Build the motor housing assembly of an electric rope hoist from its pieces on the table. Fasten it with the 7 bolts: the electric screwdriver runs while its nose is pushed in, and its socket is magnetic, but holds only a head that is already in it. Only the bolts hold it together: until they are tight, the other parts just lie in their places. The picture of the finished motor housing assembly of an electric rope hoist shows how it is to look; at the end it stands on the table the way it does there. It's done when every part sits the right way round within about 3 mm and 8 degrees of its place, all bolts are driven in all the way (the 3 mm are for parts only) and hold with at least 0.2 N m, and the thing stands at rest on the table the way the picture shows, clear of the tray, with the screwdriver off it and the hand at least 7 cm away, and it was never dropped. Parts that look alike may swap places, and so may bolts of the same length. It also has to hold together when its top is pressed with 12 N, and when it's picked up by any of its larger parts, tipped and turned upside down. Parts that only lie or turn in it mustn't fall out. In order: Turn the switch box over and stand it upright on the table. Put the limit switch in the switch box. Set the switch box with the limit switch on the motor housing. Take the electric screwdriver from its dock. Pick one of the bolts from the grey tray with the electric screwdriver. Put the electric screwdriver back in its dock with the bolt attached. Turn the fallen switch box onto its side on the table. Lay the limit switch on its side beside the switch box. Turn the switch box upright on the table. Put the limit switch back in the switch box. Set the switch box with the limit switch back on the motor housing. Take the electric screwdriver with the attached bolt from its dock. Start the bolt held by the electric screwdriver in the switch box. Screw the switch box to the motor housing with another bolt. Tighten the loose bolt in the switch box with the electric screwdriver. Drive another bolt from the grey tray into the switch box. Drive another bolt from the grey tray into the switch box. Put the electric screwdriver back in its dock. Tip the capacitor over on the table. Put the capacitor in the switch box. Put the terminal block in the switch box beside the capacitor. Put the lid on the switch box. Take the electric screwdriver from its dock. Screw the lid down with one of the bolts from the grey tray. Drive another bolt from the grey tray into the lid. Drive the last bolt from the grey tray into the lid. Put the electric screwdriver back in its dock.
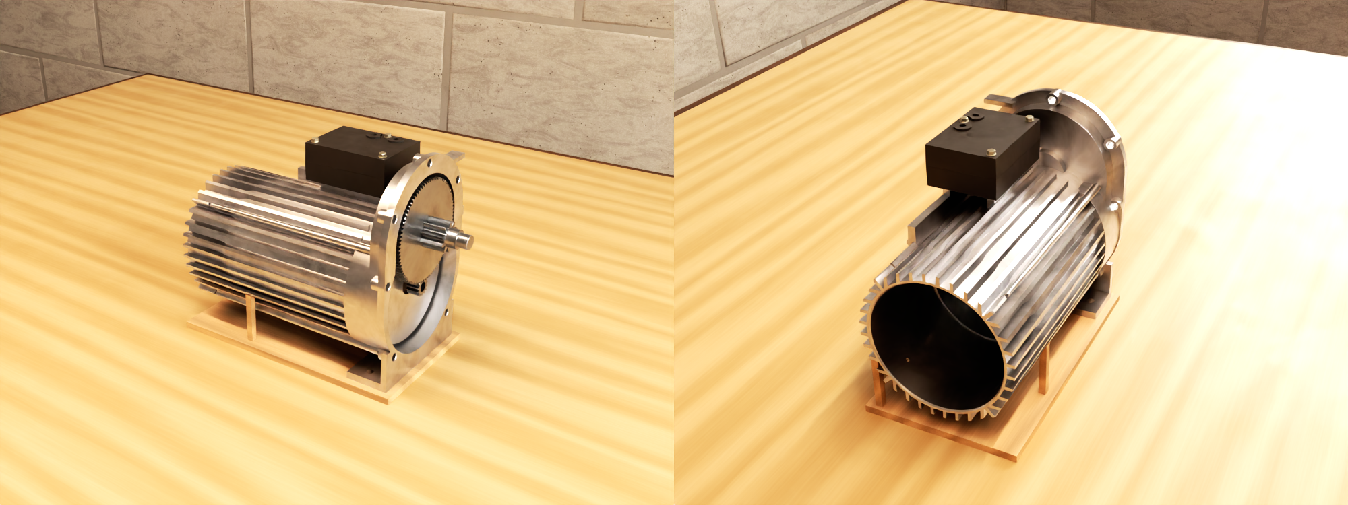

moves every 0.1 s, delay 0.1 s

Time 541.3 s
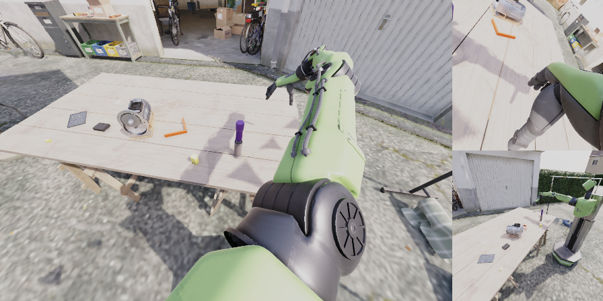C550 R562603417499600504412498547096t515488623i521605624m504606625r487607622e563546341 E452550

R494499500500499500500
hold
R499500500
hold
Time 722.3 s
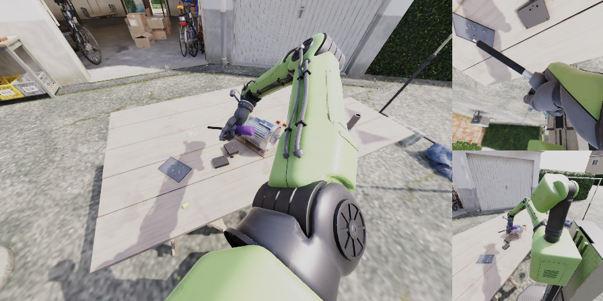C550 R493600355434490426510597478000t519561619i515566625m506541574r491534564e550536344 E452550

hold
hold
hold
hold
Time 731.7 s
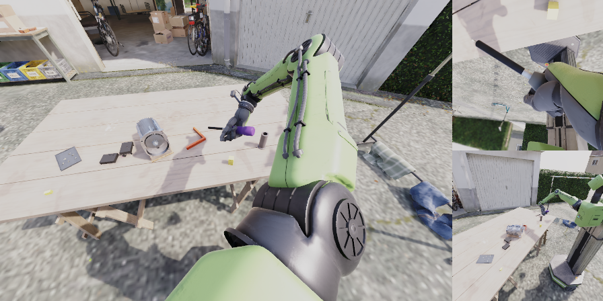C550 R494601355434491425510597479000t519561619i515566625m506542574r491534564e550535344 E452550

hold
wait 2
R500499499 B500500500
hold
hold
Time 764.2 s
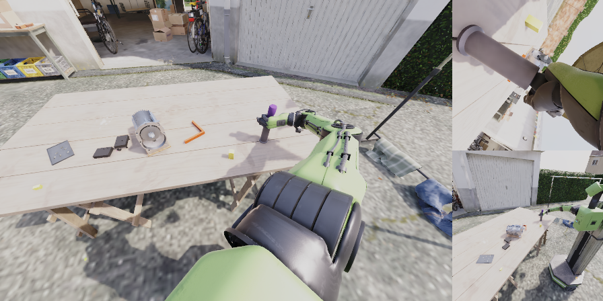C550 R546626412444519581419511442000t519561619i515566625m506542574r491534564e579579324 E452550

R500501500
hold
R500501499
hold
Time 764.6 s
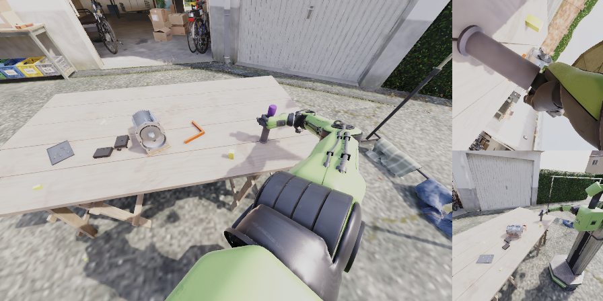C550 R546626412445519581419511443000t519561619i515566625m506542574r491534564e579579324 E452550

hold
hold
hold
hold
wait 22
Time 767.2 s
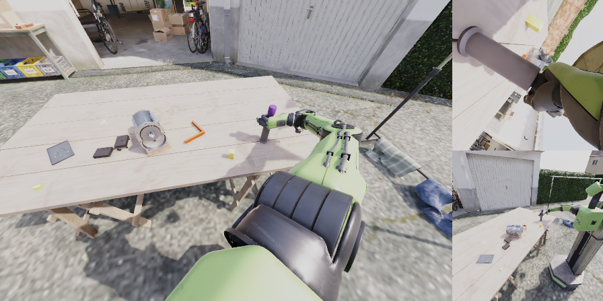C550 R546627412445520581419511443000t519561619i515566625m506542574r491534563e579579324 E452550

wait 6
R500501500501500500500i505472489
Rt499508495i503481494m500499502r500501498
Rt496480507i501501502m499505523r499499511
Rt496454510i500525502m498526544r497515543
Rt495439506i502535499m499559545r494552557
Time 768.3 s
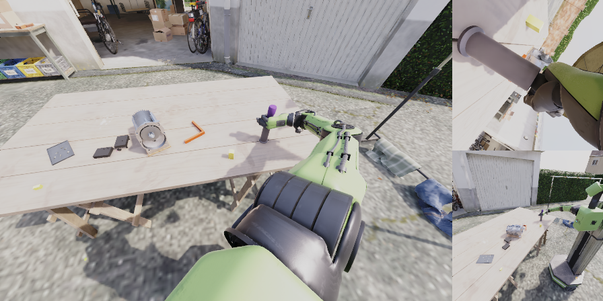C550 R546627412445519581419511443000t519559619i516567626m505541581r491533566e579579324 E452550

Rt498450499i503527498r497571540
Rt501471496i502511498
Rt501484496i503508497m500515499
Rr501508498
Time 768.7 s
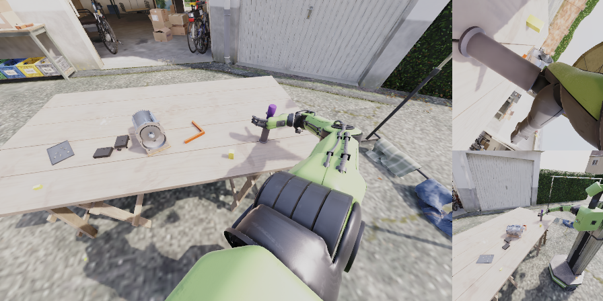C550 R546627412445519582419511443089t515495625i518600626m504598626r487599623e579580324 E452550

Rm500505500
R501499498500499500500
R504497492499496501500
R507495487498493501500
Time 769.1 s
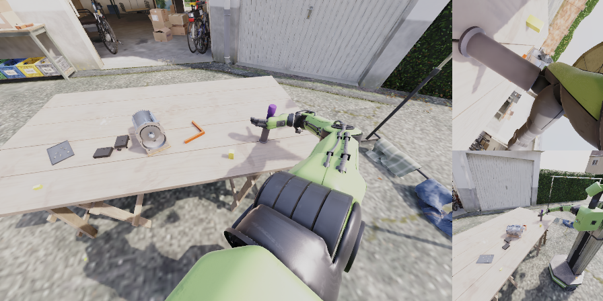C550 R546627412445519581419511443096t515488623i520601626m504606625r488607621e579579324 E452550

R509496485499493500500
R510497485500493500500
R510497486500494501500
R510496486499494501500
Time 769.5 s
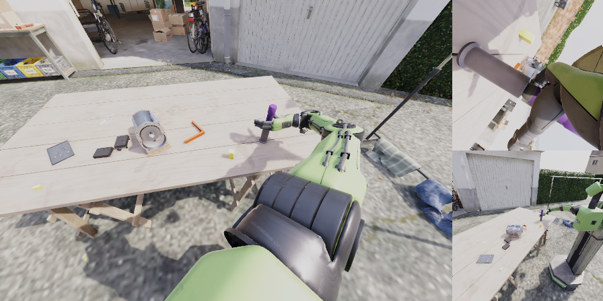C550 R550625406437520575425510435096t515487623i520601626m504606625r488607621e580578324 E452550

R511497487499495501500
R511497488500496500500
R511497488500496500500
R512496488500496500500
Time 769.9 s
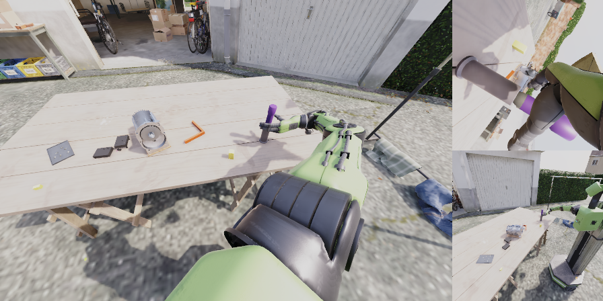C550 R554624400431520570430508429096t515487623i520601626m504606625r488607621e580578323 E452550

R512496488500496501500
R512496489499497501500
R512497489499498500500
R511497490500498500500
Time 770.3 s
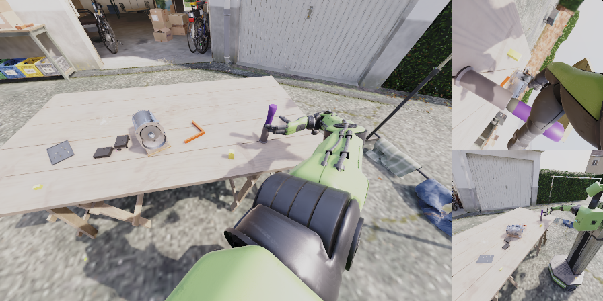C550 R560622394428520566434507425096t515487623i520601626m504606625r488607621e581578323 E452550

R506498494
hold
hold
hold
R500500500500500500500
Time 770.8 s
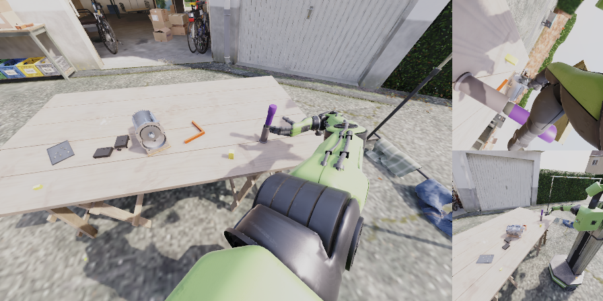C550 R563622392426520565435507424096t515487623i520601626m504606625r488607621e581578323 E452550

hold
hold
hold
hold
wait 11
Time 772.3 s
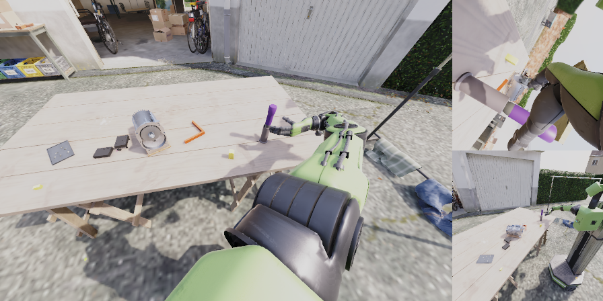C550 R563622392426520565435507424096t515487623i520601626m504606625r488607621e581578323 E452550

hold
hold
hold
hold
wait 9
